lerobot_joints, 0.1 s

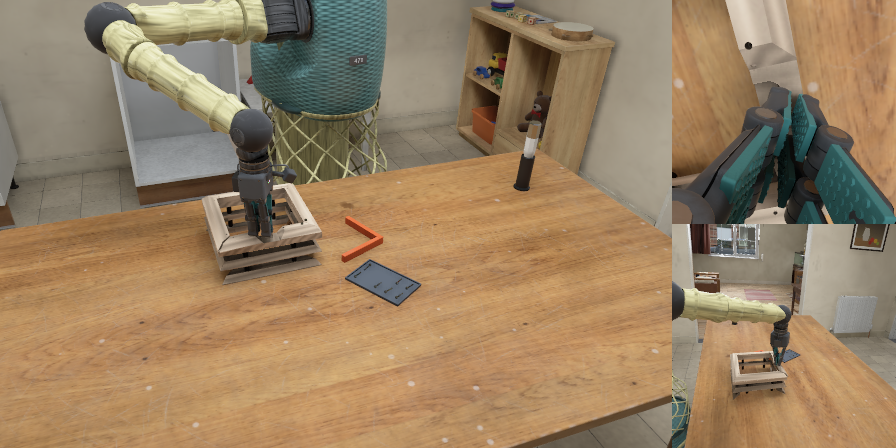R joints 114 71 53 101 -85 -73 -26, 691 -517 126, 2 1 -100, 81 -59 1, 5. Torso joints 630. Base. Camera 1705 -862 816, -74 39 -54, 46 89 1
{"j1.pos": 113.7, "j2.pos": 70.8, "j3.pos": 53.3, "j4.pos": 101.3, "j5.pos": -85.0, "j6.pos": -73.3, "j7.pos": -26.3, "grip.pos": 4, "t1.pos": 630.3, "forward.pos": 0.0, "left.pos": 0.0, "turn_left.pos": 0.0}

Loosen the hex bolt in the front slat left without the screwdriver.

{"j1.pos": 112.2, "j2.pos": 71.2, "j3.pos": 53.0, "j4.pos": 100.7, "j5.pos": -83.9, "j6.pos": -70.5, "j7.pos": -27.8, "grip.pos": 0, "t1.pos": 628.6, "forward.pos": 0.0, "left.pos": 0.1, "turn_left.pos": 0.0}
